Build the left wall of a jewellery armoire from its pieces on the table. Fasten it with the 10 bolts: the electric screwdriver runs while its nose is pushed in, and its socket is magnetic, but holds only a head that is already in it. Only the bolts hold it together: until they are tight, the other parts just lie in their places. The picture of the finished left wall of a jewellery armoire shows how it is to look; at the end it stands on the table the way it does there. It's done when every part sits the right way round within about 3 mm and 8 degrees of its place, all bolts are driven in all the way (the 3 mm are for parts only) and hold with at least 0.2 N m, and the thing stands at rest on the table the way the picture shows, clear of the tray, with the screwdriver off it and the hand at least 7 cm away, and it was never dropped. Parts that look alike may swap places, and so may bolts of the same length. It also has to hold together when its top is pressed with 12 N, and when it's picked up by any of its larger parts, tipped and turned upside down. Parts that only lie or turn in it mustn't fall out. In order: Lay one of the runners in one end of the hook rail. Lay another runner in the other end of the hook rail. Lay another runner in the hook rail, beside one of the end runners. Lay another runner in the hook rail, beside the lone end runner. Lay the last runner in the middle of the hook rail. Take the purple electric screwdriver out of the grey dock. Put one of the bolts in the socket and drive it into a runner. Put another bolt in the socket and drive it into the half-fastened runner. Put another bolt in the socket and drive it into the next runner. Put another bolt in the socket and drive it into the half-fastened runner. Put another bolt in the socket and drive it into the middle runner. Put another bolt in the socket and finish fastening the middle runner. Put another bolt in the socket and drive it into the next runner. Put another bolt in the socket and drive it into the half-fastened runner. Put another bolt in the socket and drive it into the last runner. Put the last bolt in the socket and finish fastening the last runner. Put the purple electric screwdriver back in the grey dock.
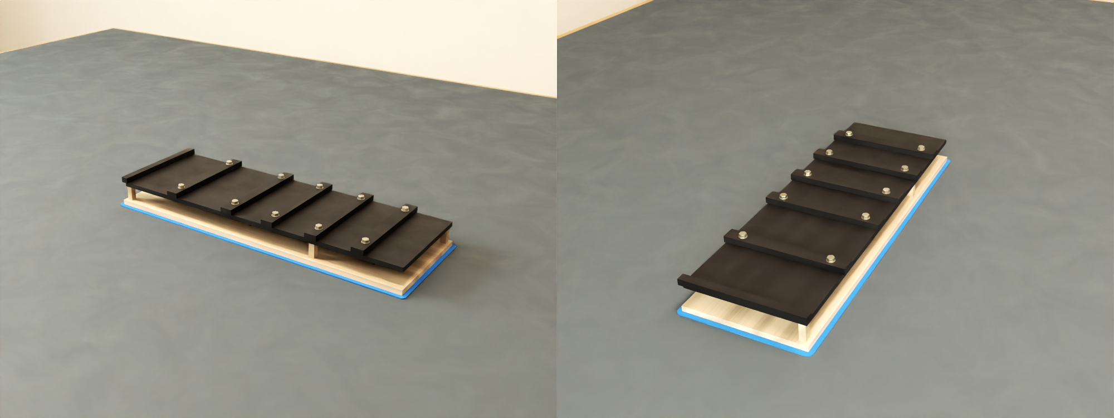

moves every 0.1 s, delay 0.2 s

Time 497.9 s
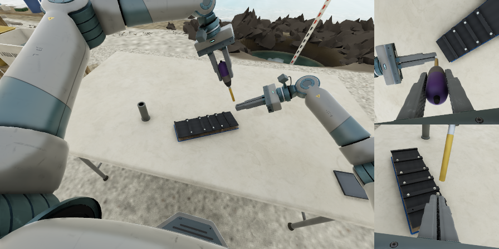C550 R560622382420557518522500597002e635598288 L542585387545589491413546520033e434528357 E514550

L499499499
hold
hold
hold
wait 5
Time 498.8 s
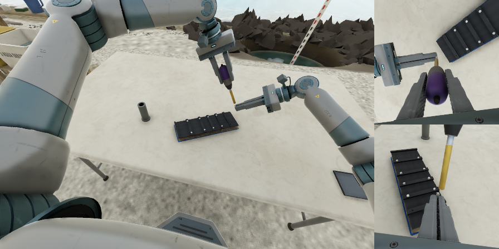C550 R560622382420557518523500597002e634598288 L543588387546589492414546519033e434529358 E514550

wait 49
R499499499500500500505
R499497501
R499495503
R498493503
R497492502
R497493501
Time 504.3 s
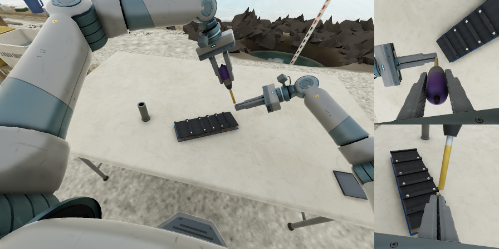C550 R559621382420557518522501597002e634598288 L543588387546589492414546519033e434529358 E514550

R497494500
R498496500
R498497501
L499499499500500499500
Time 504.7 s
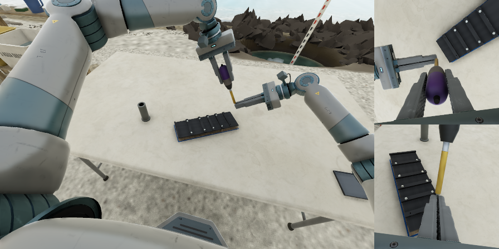C550 R559619383420557518522500597002e634597290 L543588387546589492414546519033e434529358 E514550

R498499499
hold
R499498497
R500497498 L500498498
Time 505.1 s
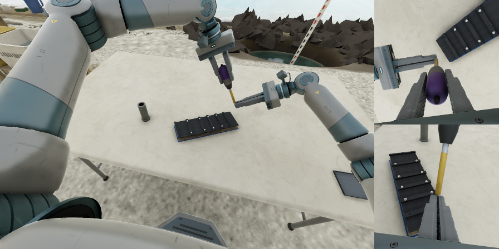C550 R559619384420557518522501597002e633596290 L543588387546588493414547519033e434529358 E514550

R501497499
R500497501
R499498502
R498497501
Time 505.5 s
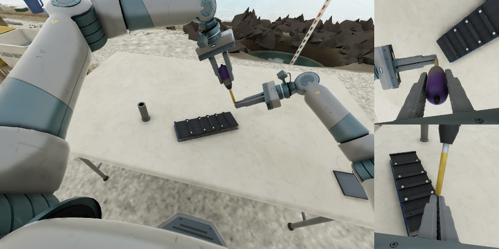C550 R559619383420557518523501597002e634596290 L543588387546588492414547519033e434529358 E514550

R497496499
R496494498500500500500 L499499498499501500500
R495493499
R495492499 L500500498
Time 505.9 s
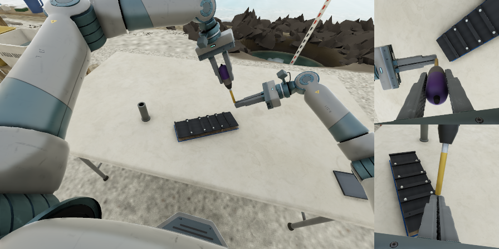C550 R559619384420558518522501597002e634596290 L543588387546588493414547519033e433529357 E514550

R495491500
R496491500501500501505
R496493500
hold
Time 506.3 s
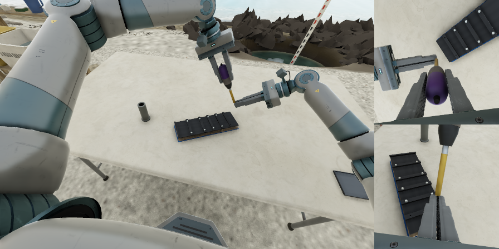C550 R558618383421558518522501597003e634595291 L543587387546588492414547520033e434529357 E514550

hold
R498497500
R499499499
R500501499
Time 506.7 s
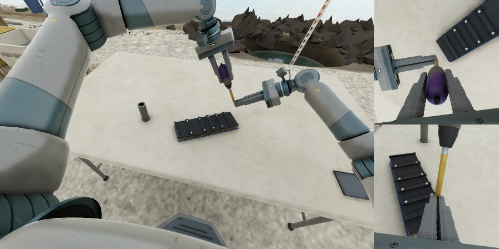C550 R558617384421558518523501597003e634595291 L543587387546588492414547519033e433529357 E514550

R500502499
R500501499
hold
hold
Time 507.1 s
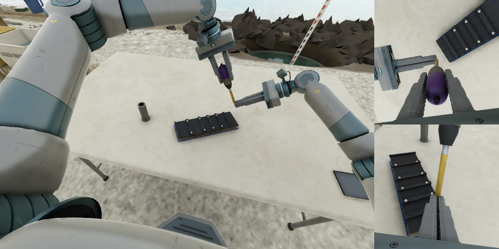C550 R558618383420558518522501597002e634596290 L543587387546588492414547520033e434529358 E514550

hold
hold
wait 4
R498499499500500500514
R498499499500500500509
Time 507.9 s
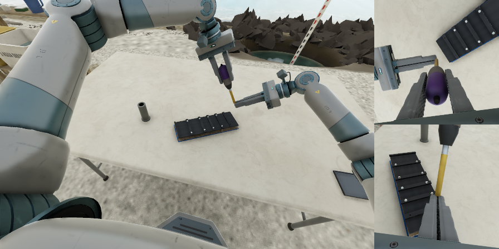C550 R558618383420558518522500597002e634596290 L543588387546588492414547520033e434529358 E514550

R499499499
hold
L498495499
L495489500
R502497499 L493485501500500502500
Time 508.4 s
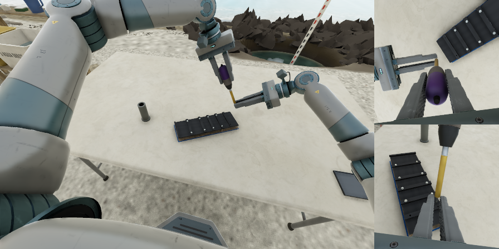C550 R558618383420558518522501597011e634596290 L543588387546588492414547520033e434529358 E514550

R507494497 L494484502502500506500
R516489493499500499504 L499490502503500511500
R528484487497502499500 L507501502504500517500e546480496
R538485479493504497500 L513510503505500520500
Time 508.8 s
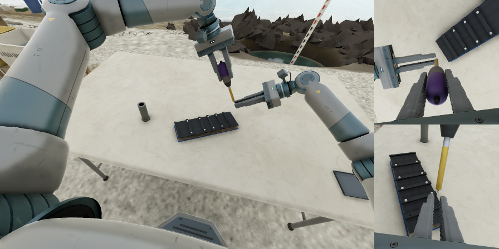C550 R559618383420558518522501597011e634596290 L542584388544589492413545520033e434527357 E514550

R545491471488508495500 L517515502506500522500
R547499464484511493500 L517518502506500521500
R547505461482514492500 L516523501506500520500
R546508460481515491505 L512528500505500516500
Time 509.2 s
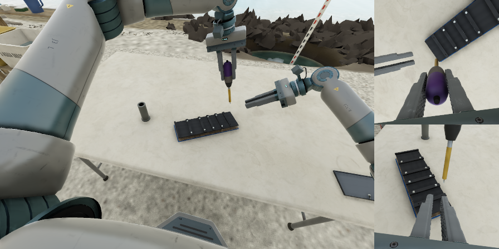C550 R570613378423561517527507596015e641591284 L545587389523597496405524522033e451520356 E514550

R546508460481516491500 L508530500503500511500
R545509459481516490507 L503527500502500505500e523514498
R543509459482517490500 L500520500501500502500
R543509458483518490503 L498512499
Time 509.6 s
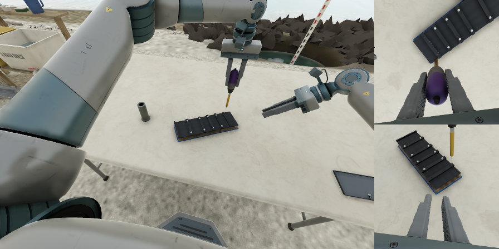C550 R585615366431571516542521588020e651585272 L550595390504600501403503523033e470522353 E514550

R544508457483519490500
R546509456484519490500
R545510456485519490500
R546510456486519490505
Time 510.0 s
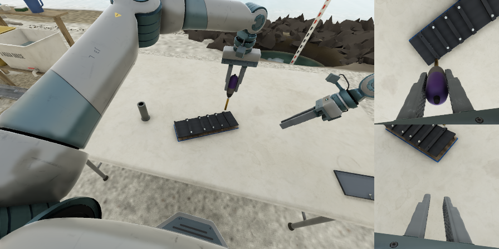C550 R603619350445583513566533568025e659578259 L550601390501600503403500523033e472524353 E514550

R546509455486520489500
R547508455487521489503
R548508456488521489500
R548509457489522489500
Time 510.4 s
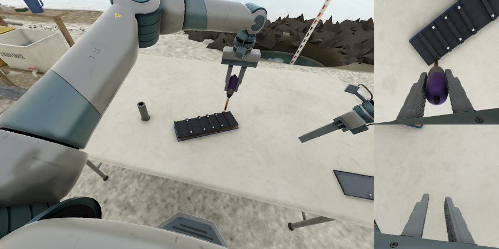C550 R617622337456590510581534547030e664572246 L550601390501600503403500523033e472524353 E514550

R547509458490522488500
R546508457491522488505
R545506456492522488500
R546505456493522488503
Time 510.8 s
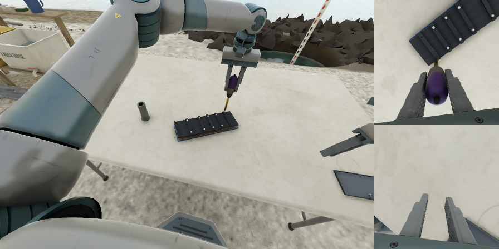C550 R637626321473596506595526516033e666566232 L550601390501600502403500523033e472524353 E514550

R546505458494522487500 L499498499
R544507461495521488500
R539512464496518490500
R532517470497513492500
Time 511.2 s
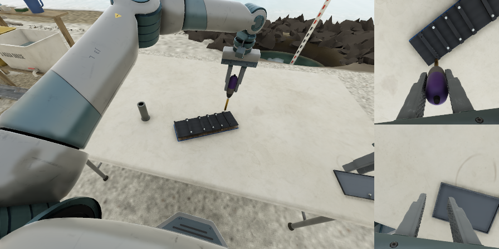C550 R653629306488599503599512488041e667560219 L550601390501600502403500523033e472524353 E514550

R524520477498508495500
R517518484499504497504
R511515489
R506509493500500499497
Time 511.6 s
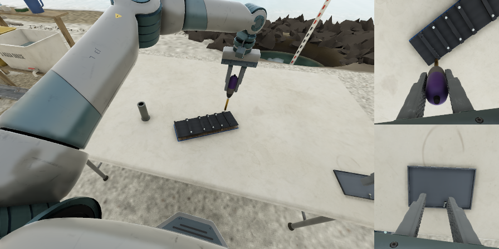C550 R665634295498600500595501470041e666555211 L550601390501600503403500523033e472524354 E514550

R503504496
hold
hold
hold
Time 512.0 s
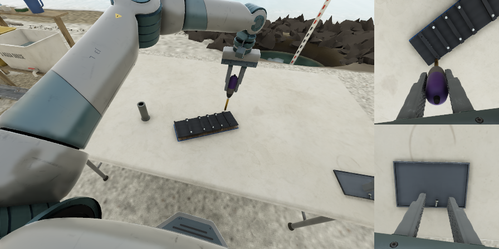C550 R668639292499600499595500469042e666555209 L550602390501600502403500523033e472524354 E514550

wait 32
R498499499500500500469
R498500498500499500500 L498499497
R498502497500497500500 L497501495
R498504497 L496502494
